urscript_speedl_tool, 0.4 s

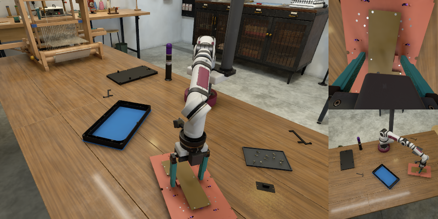R 74 504 433, -2 100 1, -95 -2 -30, 80. Camera 538, 1 52 86, 100 -1 0

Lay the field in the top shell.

speedl(in_tool([-0.001, 0.000, 0.006, 0.00, -0.01, 0.00]), a=5)
rq_move(128)
